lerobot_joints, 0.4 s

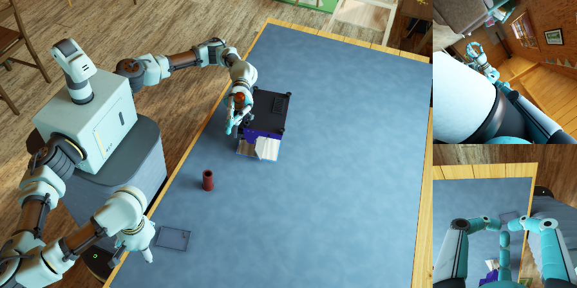R joints 115 61 -89 116 -117 132 41, 394 -307 1075, 0 0 -100, -85 52 0, 14, tips 0 -15 132, 13 7 133, -13 7 132. L joints 75 59 -58 113 -46 37 32, 490 103 1198, 23 -97 0, 97 23 -1, 20, tips 0 -17 142, 14 -13 156, -17 -9 156. Torso joints 318. Base. Camera 725 -583 2034, -24 57 -79, 92 40 1
{"right_j1.pos": 115.4, "right_j2.pos": 60.5, "right_j3.pos": -89.0, "right_j4.pos": 116.1, "right_j5.pos": -116.7, "right_j6.pos": 132.3, "right_j7.pos": 41.5, "right_grip.pos": 10, "right_thumb_x.pos": 0.0, "right_thumb_y.pos": -15.1, "right_thumb_z.pos": 132.5, "right_index_x.pos": 12.7, "right_index_y.pos": 7.3, "right_index_z.pos": 132.6, "right_middle_x.pos": -12.6, "right_middle_y.pos": 7.3, "right_middle_z.pos": 132.5, "left_j1.pos": 74.9, "left_j2.pos": 59.4, "left_j3.pos": -58.1, "left_j4.pos": 113.0, "left_j5.pos": -45.8, "left_j6.pos": 36.8, "left_j7.pos": 31.6, "left_grip.pos": 14, "left_thumb_x.pos": 0.0, "left_thumb_y.pos": -17.0, "left_thumb_z.pos": 142.4, "left_index_x.pos": 13.6, "left_index_y.pos": -12.9, "left_index_z.pos": 155.7, "left_middle_x.pos": -16.6, "left_middle_y.pos": -8.7, "left_middle_z.pos": 155.9, "t1.pos": 317.7, "forward.pos": 0.0, "left.pos": 0.0, "turn_left.pos": 0.0}

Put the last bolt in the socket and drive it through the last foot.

{"right_j1.pos": 115.4, "right_j2.pos": 60.6, "right_j3.pos": -89.0, "right_j4.pos": 116.1, "right_j5.pos": -116.7, "right_j6.pos": 132.3, "right_j7.pos": 41.5, "right_grip.pos": 10, "right_thumb_x.pos": 0.0, "right_thumb_y.pos": -14.4, "right_thumb_z.pos": 132.6, "right_index_x.pos": 12.8, "right_index_y.pos": 7.3, "right_index_z.pos": 132.5, "right_middle_x.pos": -12.7, "right_middle_y.pos": 7.3, "right_middle_z.pos": 132.4, "left_j1.pos": 76.5, "left_j2.pos": 59.1, "left_j3.pos": -58.3, "left_j4.pos": 111.6, "left_j5.pos": -46.3, "left_j6.pos": 38.3, "left_j7.pos": 32.0, "left_grip.pos": 25, "left_thumb_x.pos": 0.0, "left_thumb_y.pos": -47.0, "left_thumb_z.pos": 115.4, "left_index_x.pos": 9.8, "left_index_y.pos": 2.1, "left_index_z.pos": 152.6, "left_middle_x.pos": -18.2, "left_middle_y.pos": 7.8, "left_middle_z.pos": 152.5, "t1.pos": 317.7, "forward.pos": -0.1, "left.pos": -0.2, "turn_left.pos": 0.0}
